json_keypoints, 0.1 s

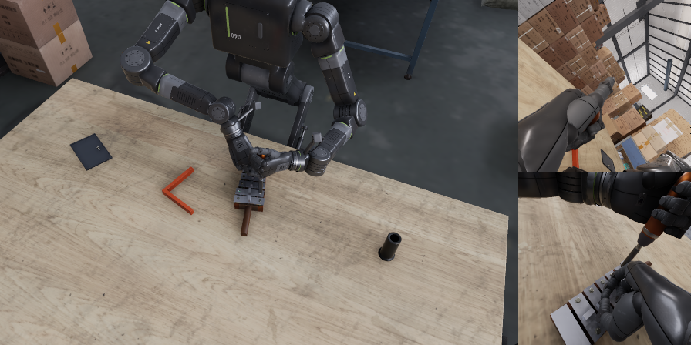R 373 160 54, -18 18 -97, 69 72 0, 0, tips 18 40 105, 20 50 107, 7 45 64, -10 42 57, -22 41 52. L 450 162 225, -8 -98 17, -99 6 -11, 0, tips 69 -94 79, 22 -33 69, 5 -29 61, -12 -28 58, -29 -50 72. Base. Camera 1167 517 1083, -58 -25 -77, -40 91 1
{"right": {"points": [395.3, 138.8, 169.8, 366.2, 152.7, 53.8, 380.1, 167.1, 53.8], "thumb": [17.6, 39.7, 104.8], "index": [20.0, 50.2, 107.2], "middle": [6.6, 44.7, 64.4], "ring": [-10.5, 42.0, 57.3], "little": [-21.6, 41.3, 52.1]}, "left": {"points": [459.1, 279.9, 204.9, 439.6, 162.6, 224.3, 459.4, 161.4, 226.4], "thumb": [68.7, -93.7, 79.1], "index": [21.7, -32.8, 69.3], "middle": [4.9, -29.2, 60.6], "ring": [-11.7, -27.7, 58.3], "little": [-29.4, -49.8, 72.5]}, "base": [0.0, 0.0, 0.000]}

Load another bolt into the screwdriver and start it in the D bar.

{"right": {"thumb": [18.0, 41.8, 103.7], "index": [20.4, 47.7, 105.9], "middle": [6.6, 44.3, 64.5], "ring": [-10.7, 42.3, 57.0], "little": [-21.1, 41.0, 52.3]}, "left": {"points": [460.4, 277.8, 206.1, 440.8, 160.5, 225.0, 460.6, 159.2, 227.2], "thumb": [64.4, -95.9, 79.6], "index": [22.2, -35.0, 64.0], "middle": [5.1, -32.7, 58.2], "ring": [-11.7, -30.5, 54.5], "little": [-29.4, -49.8, 71.7]}, "base": [-0.1, 0.2, 0.000]}
